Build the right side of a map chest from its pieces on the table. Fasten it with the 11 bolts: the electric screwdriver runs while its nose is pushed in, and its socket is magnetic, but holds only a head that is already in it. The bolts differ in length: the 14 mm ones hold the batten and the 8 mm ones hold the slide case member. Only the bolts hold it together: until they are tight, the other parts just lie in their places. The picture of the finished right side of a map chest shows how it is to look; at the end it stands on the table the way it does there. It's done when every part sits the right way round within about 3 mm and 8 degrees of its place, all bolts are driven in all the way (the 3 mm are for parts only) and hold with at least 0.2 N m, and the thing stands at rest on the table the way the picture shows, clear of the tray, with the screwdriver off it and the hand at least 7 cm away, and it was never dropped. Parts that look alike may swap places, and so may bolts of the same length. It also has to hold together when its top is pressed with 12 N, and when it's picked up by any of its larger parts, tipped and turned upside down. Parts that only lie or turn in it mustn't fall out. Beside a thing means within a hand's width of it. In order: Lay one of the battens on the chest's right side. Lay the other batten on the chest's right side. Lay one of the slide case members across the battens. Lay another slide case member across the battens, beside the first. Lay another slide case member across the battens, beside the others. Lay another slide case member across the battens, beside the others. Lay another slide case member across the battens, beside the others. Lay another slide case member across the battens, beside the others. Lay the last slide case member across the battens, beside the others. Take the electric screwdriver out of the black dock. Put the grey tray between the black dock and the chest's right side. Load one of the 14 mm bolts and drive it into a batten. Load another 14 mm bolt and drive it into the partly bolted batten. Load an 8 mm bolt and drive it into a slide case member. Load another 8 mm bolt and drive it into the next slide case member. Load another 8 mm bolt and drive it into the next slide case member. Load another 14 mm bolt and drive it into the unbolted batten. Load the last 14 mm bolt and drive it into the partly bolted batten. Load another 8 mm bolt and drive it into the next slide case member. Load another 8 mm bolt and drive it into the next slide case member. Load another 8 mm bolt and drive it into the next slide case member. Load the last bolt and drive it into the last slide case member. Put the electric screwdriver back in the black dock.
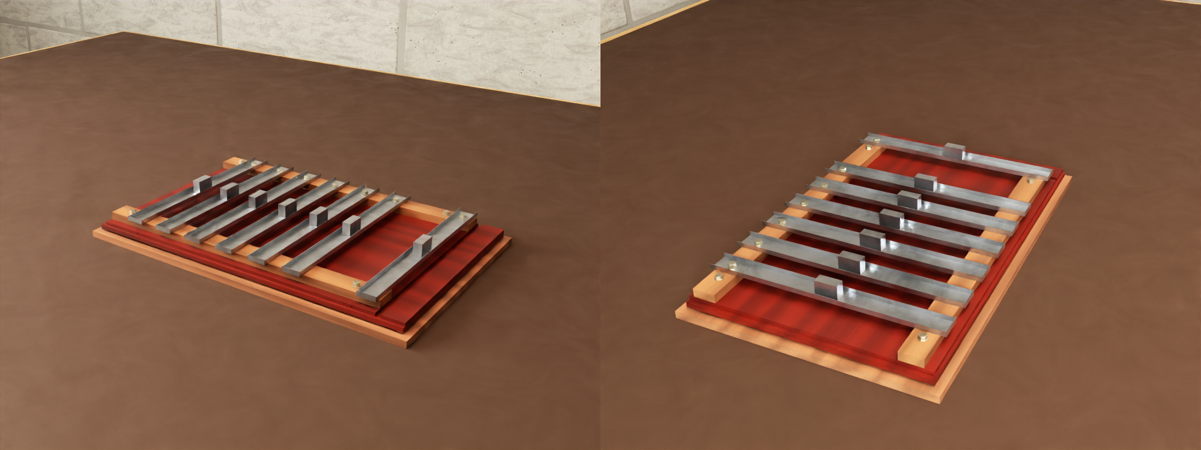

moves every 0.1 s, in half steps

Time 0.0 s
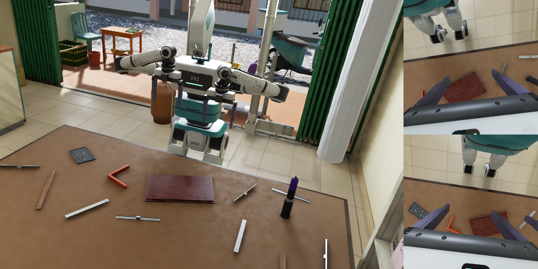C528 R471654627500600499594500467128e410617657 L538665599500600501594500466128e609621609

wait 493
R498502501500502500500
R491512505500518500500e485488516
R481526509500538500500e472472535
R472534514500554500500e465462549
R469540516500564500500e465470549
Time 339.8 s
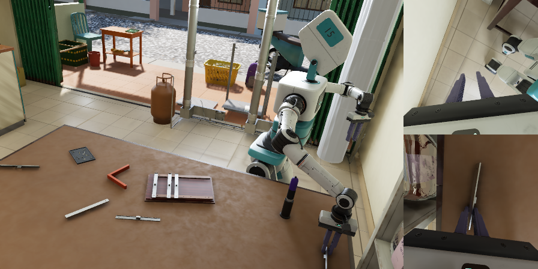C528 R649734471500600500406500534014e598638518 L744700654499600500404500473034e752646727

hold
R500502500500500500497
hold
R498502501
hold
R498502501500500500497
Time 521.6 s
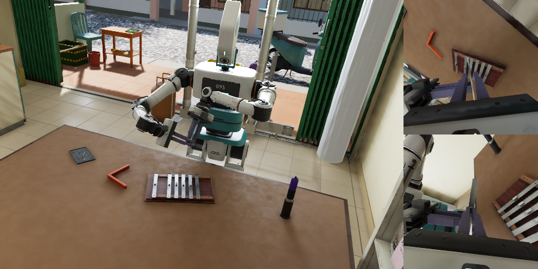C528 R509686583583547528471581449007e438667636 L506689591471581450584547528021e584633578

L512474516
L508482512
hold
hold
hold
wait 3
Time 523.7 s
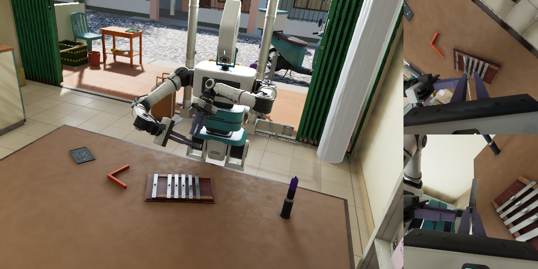C528 R506684582583548528472580447007e437665635 L510680596471582450582547531021e584625579

R497508481470484505500 L548486506515478508500
R517524480448472508500 L563508493523468512500
R527536479441462509500 L573522487526462512500
R526536478440458510500 L572522482525460510500
R526538478444458512500 L571522484525460507500
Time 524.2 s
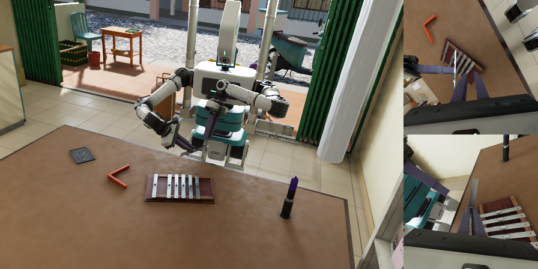C528 R511692576570567524490542410007e442663630 L528682594477589460562545565021e602626576

R528538478445456513500 L571524484525458507500e582524500
R528538478447452512500 L572524482525458507500
R527538476451448514500 L571522484524458506500
R526536475452446515500 L569522482522456504500
R524534476455444515500 L569524482521456503500
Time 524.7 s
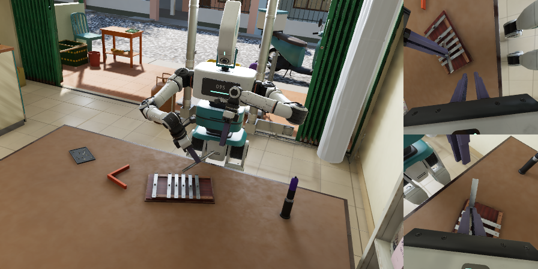C528 R518702569549585517535498406007e450662623 L548689589485595474527529592021e625634578

R524534476459444517500 L571522484520458501500
R524534476462442517500 L570522487518456500500
R524536479466440519500 L570522487520456499500
R523534478467438520500 L569520485520456499500
R524534476472436522500 L569520482519456497500
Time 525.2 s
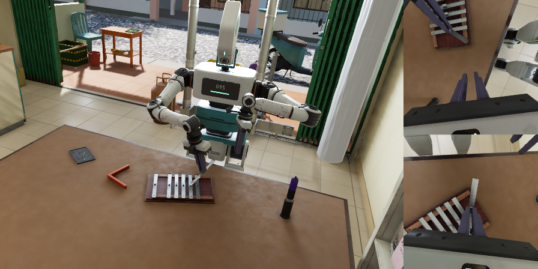C528 R524712563525596508582483445007e461658616 L567695585493599488486511598021e645638586

R523534478474436522500 L569522482517456496500
R524532479480436523500 L563522485515458495500
R524530479483438523500 L555518487510464494500
R521526482487448519500 L545512490509472495500
R514520485490460516500 L536508493507478496500e519494515
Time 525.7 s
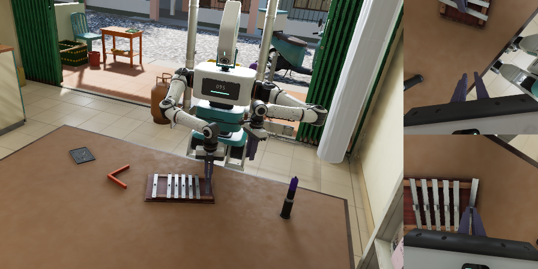C528 R530720557503600500600497499007e476654611 L582700581499600499454501589021e656640595

R508510491495478510500e526498496 L520504496505488496500
L506500498e501498502
R500498500
R498504501500500500500 L500504503500500500500
L500502500
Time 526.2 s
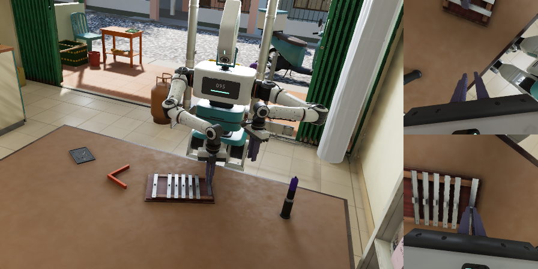C528 R531721556500600499600500505007e479653610 L584700581500600500451500587021e657639596

hold
hold
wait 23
R493506501
R482516500
R477524498
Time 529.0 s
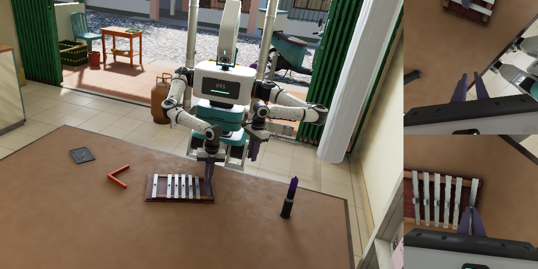C528 R529722556500600499600500505007e478654611 L584700581500600500451500587021e657639596

R482528497
R490526498500498500500
R496516498
R500506500
R500504500
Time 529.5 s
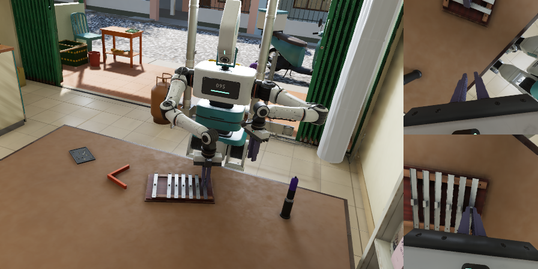C528 R527727556500600499600500506007e477656611 L584700581500600500451500587021e657639596

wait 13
R500502500
R500498500
hold
R500498500500502500500
R500500500
R498504501
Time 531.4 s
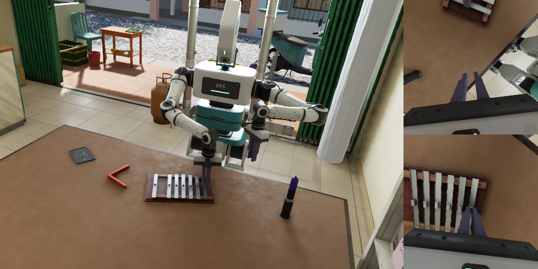C528 R527727556500600499600500505007e477656611 L584700581500600500451500587021e657639596

hold
hold
R500504500
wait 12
R500504500500500500508
R500502500
hold
R500500500
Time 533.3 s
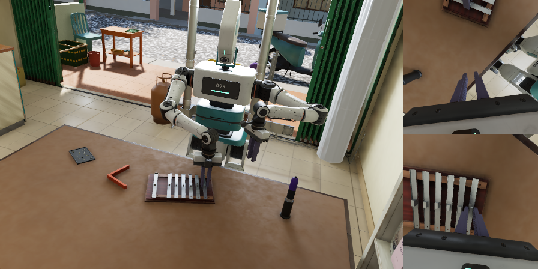C528 R527727556500600499600500505015e476656611 L584700581500600500451500587021e657639596

hold
hold
hold
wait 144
R500496500
R500488500
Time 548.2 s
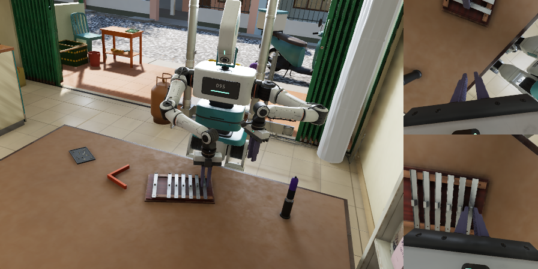C528 R527727556500600499600500505015e476656611 L584700581500600500451500587021e657639596

R500472500
R500454500e492486497
R489446515500500500522
R466450537
R448462553500500500540
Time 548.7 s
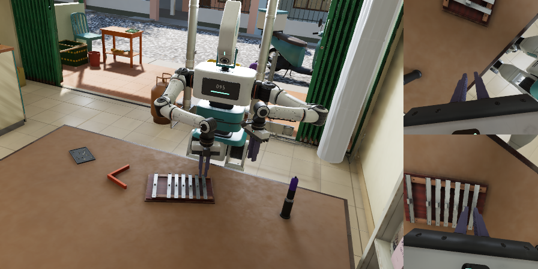C528 R522714561500600498600500505015e469652612 L584700581500600500451500587021e657640596

R440476562502500499540
R446484557503500500540
R457490542503500500532
R475494527
R489498512
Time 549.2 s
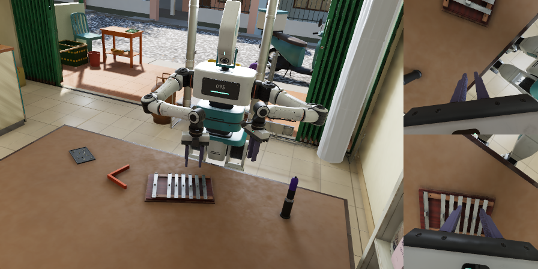C528 R511711572501600498600500505055e452652619 L584700581500600500451500587021e657640596

hold
hold
hold
hold
hold
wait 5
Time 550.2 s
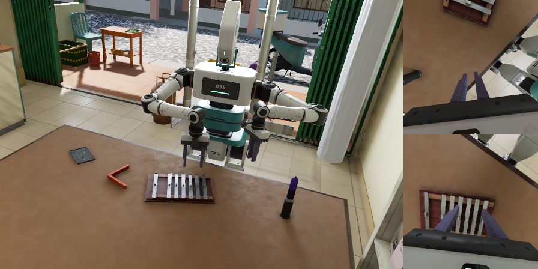C528 R511711573500600499600500505070e452652619 L584700581500600500451500587021e657640596

R502500499 L503500500 B500500504
R506500498500498500500 L507500502500498500500 B500500510
R515500495500496500500 L512500505500496500500 B500500517
R522500494500494500500 L517500507500494500500 B500500524
R523500493500494500500 L521500509500494500500 B500500531
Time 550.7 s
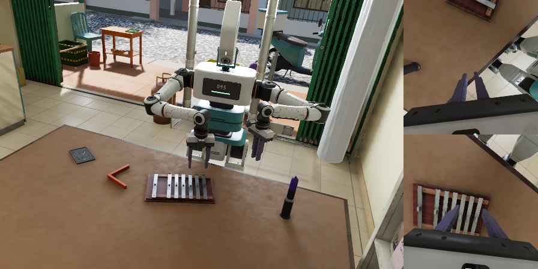C528 R519711570501600499599500513070e458652613 L591700583500600500444500583021e663640603

R523500493500494500500 L522500510500494500500 B500500537
R524498495498494501500 L521500509500494500500 B500500543
R523498496498494501500 L519500510500494500500 B500500549
R521500497500494500500 L518500511500494500500 B500500555
R520500499500494500500 L516500512500494500500 B500500560
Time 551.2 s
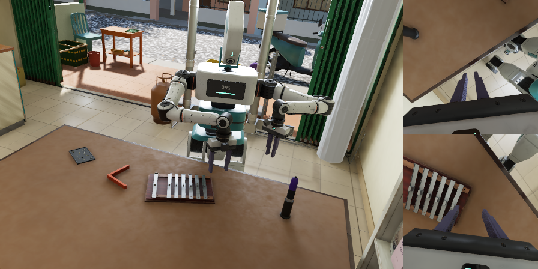C528 R545711566500600499594500535070e477651596 L613700595500600499427500568021e679639630

R521500500 L515500511 B500500565
R518500500499496498500 L514500509500496500500 B500500569
R515500503499496498500 L511500509500496500500 B500500572
R513500502500496500500 L509500511500496500500 B500500575
R514500504 L506500510500496500500 B500500578
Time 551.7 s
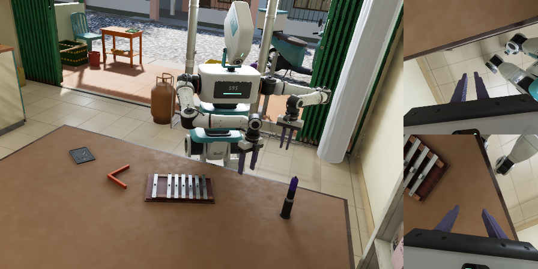C528 R581711570501600500578500562070e507651580 L636700618500600499410500543021e689638672

R512500505500498500500 L505500509 B500500581
R508500503499498498500 L504500507502498499500 B500500582
R507500502499498498500 L502500506 B500500583
R504500502500498500500 L501500504 B500500583
B500500583
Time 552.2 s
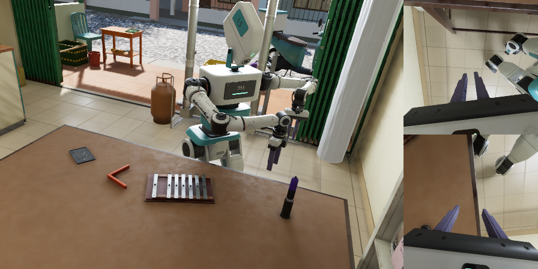C528 R616711586501600500554500584070e542651573 L652700650501600500401501510021e684638717

B500500582
B500500580
R497500497 L500500497 B500500578
R495500494500502500500 L499500493 B500500575
R495500494 L501500492500502500500 B500500572
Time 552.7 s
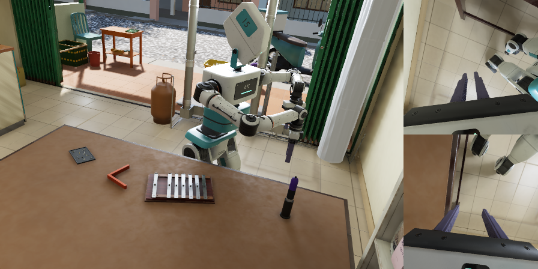C528 R641711610500600500526500597070e575651575 L656700682501600500402501480021e667638755

R493500492502502499500 L499500490 B500500568
R492500491502504499500 L501500489500504500500 B500500564
R492500488500504500500 L502500487 B500500560
R493500485500504500500 L503500485500504500500 B500500554
R491500484499504498500e488508486 L503500485500504500500 B500500548
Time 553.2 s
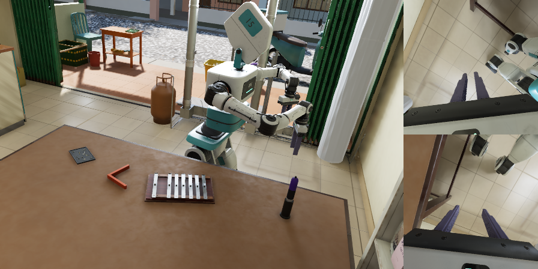C528 R654711630501600500505500600070e598651581 L654700704501600500408500460021e649639778

R490500482500504500500 L503498482500504500500 B500500542
R491500481500506500500 L504500480500506500500 B500500537
R493500480500506500500 L506500482500506500500e515496484 B500500530
R490500479500506500500 L506500482500506500500 B500500523
R490498477500506500500 L506498479500506500500 B500500516
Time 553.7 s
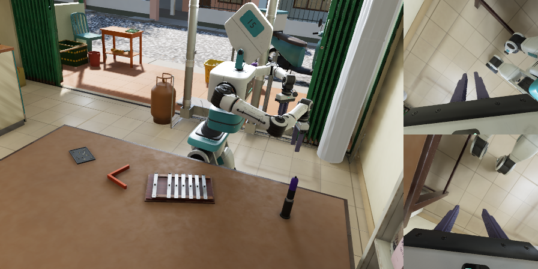C528 R657711639501600500498500600070e608653583 L652700712500600500412500453021e640639786

R492498475500506500500 L506500476500506500500 B500500509
R492502478500506500500 L507500478500506500500
R491502481500506500500 L507500481500506500500
R494500484 L504500486
L502500493
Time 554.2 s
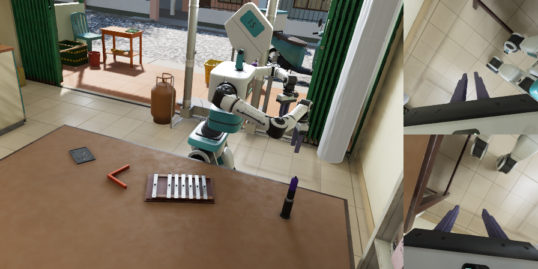C528 R656711635501600500501500600070e606653579 L653700708500600500410500456021e642639782

R499500498
R499500498 L500500497500502500500
hold
L500500500
R500500500500502500500
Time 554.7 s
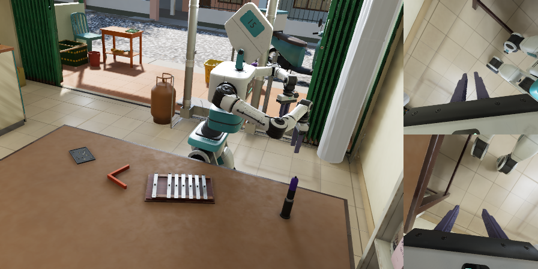C528 R656711634501600500501500600070e606653579 L653700708500600500410500457021e643639782

hold
R500500500500498500500
R500500500500498500500
hold
hold
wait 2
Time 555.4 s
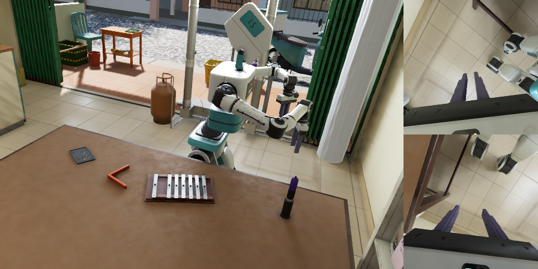C528 R656711634501600500501500600070e606653579 L653700708500600500410500457021e643639782

R493492480500512500500
R484482448500528500500
R477474425500540500500
R473468414501546502500
R472468410501548502500
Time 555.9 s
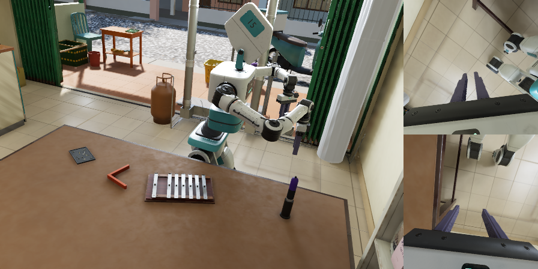C528 R650704617502600500533499594070e598651568 L653700708500600500410500457021e643639782

R470470407498550501500e443468438
R468470408498550501500
R468468408501550502500
R470468407501550502500
R470468407498550501500
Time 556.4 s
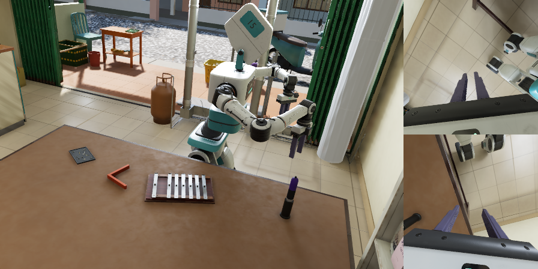C528 R641696592501600500573499568070e581645553 L653700708500600500410500457021e643640782

R468468408498550501500
R467468407500550500500
R466470405501550502500
R467470404500550503500
R470470407498548501500
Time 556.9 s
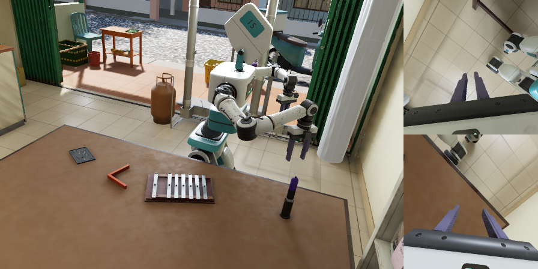C528 R632687566501600500596499527070e565641546 L653700708500600500410500457021e643640782

R469470410498548501500
R469468410498550501500
R469468410498550501500
R470468407500550500500e468480493
R468470406500550500500
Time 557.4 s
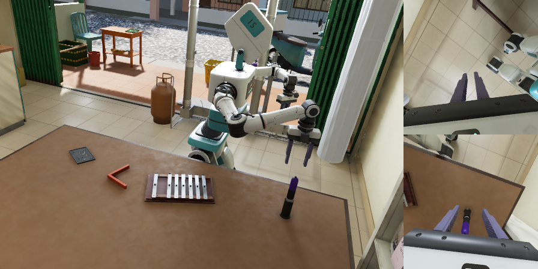C528 R623678541500600500598500479070e554637543 L653700708500600500410500457021e643639782

R468472408497548500500
R471470411497546500500
R477472425498540501500
R482480439498532501500
R490488464498520501500
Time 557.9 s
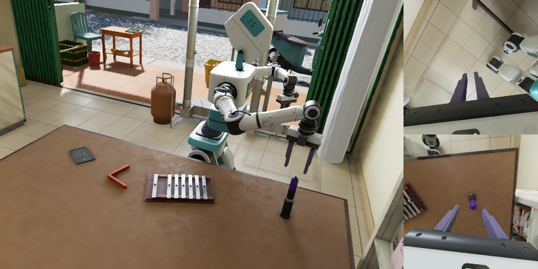C528 R616672521500600500583500445070e552634543 L653700708500600500410500457021e643639782

R498494486
hold
R500502500
R500502500
hold
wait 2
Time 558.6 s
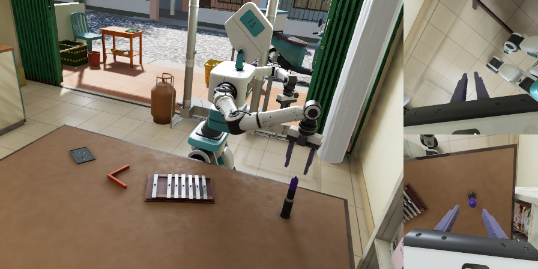C528 R616671520500600500583500444070e552634543 L653700708500600500410500457021e643639782

hold
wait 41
R504512502500500500492
R511534504
R513558502
R510574502
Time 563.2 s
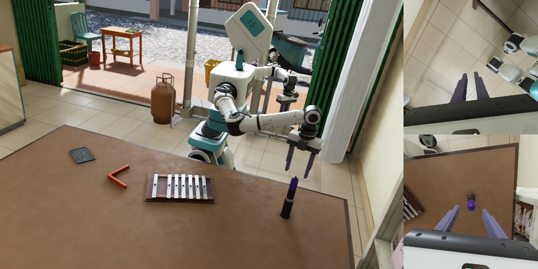C528 R618678521499600500583500444067e552636543 L653700708500600500410500457021e643639782

R507582502499500498492
R501582502499500498492
R498580501502500499491
R500576500
R500566497
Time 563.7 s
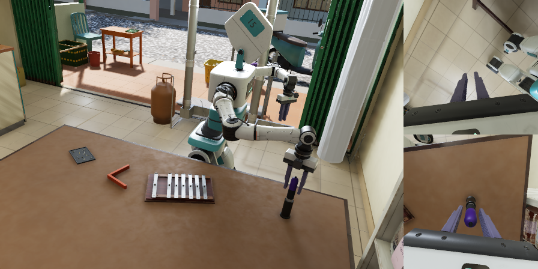C528 R619701521500600500583500444050e549642543 L653700708500600500410500457021e643639782

R500552497
R499534498
R500514500
hold
hold
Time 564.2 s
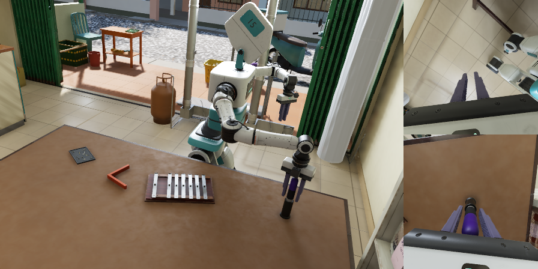C528 R619709521500600500583500444050e548644543 L653700708500600500410500457021e643639782

hold
hold
R500500500500500500460
R500500500500500500460
R500500500500500500460
hold
R500500500500500500460
R500500500500500500490
R500500500500500500490
R500500500500500500490
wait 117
